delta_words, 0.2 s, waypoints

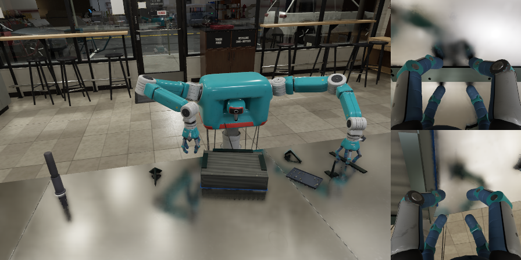R -39 664 1111, 0 100 0, -67 0 74, 46, tips 0 -29 123, 30 0 123, 0 30 123, -30 0 123. L 794 778 1153, 0 100 0, 92 0 -38, 54, tips 0 34 123, 34 0 123, 0 -34 123, -33 0 123. Base. Camera 793, -1 45 89, 100 3 0

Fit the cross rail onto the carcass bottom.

R right 0 open 1t500500500i501500500m500501500r500500500 L right 1 down 2 away 1 open 1t500500500i500500500m500500500r500500500 B500500500
